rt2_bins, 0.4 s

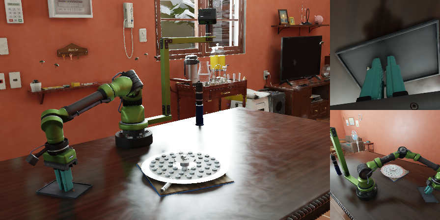R 274 -433 779, -5 12 -99, -92 -40 0, 11. Camera 1256 -786 1228, -77 60 -21, 62 79 -3

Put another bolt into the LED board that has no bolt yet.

0 128 128 124 128 128 128 255
